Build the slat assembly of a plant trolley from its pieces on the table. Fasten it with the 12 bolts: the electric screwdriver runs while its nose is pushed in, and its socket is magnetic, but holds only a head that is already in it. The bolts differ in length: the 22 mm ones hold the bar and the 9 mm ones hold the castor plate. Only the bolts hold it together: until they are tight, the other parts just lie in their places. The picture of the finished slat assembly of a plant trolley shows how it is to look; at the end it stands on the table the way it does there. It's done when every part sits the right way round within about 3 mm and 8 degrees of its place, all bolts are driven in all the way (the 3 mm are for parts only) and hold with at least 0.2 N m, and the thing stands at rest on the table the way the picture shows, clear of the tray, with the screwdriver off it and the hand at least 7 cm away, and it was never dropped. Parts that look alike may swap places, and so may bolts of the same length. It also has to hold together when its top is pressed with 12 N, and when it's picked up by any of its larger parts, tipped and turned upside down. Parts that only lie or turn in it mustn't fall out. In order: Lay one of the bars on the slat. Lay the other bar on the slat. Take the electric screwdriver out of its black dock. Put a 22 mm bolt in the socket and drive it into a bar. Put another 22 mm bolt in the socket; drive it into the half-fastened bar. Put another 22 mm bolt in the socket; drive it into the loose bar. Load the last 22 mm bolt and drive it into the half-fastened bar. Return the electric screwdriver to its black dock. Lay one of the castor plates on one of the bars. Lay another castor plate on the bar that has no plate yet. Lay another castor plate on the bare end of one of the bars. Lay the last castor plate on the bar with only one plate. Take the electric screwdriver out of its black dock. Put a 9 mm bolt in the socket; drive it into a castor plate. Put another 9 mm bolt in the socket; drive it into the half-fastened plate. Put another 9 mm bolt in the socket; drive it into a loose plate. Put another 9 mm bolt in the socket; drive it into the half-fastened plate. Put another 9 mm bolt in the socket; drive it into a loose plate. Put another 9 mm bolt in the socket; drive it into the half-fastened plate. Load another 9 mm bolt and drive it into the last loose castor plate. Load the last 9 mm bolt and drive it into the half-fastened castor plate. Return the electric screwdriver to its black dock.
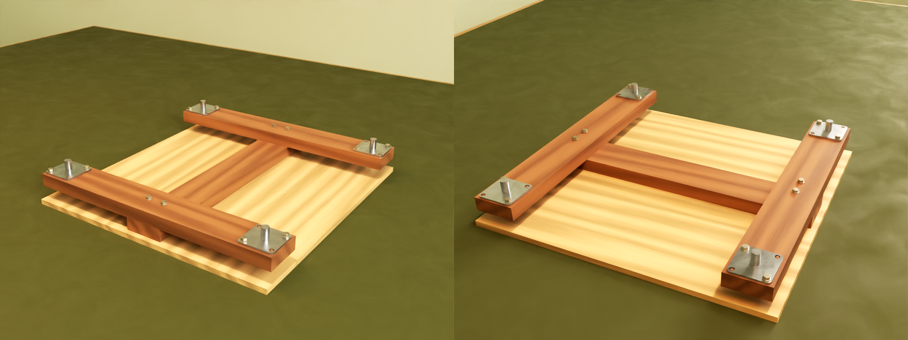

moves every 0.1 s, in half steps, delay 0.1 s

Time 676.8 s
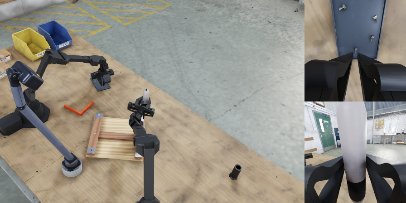C543 R520783554530500595595506470032 L447829624501600500588499547008

L507516493
L506516494
L506512494
L504510496500502500492
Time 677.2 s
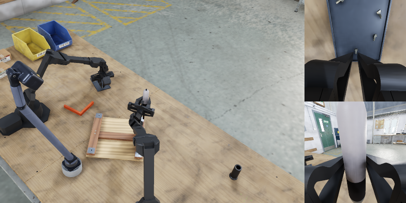C543 R520783554530500595595506470032 L447834623502600500588499547008

L504504496
L506502497
L506504497
R496468499
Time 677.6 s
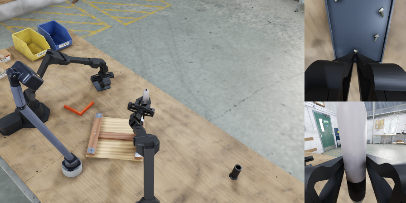C543 R520783554530500595595506470032 L447834623502600499588499547002

hold
R497470497
R497472497
R499474499
hold
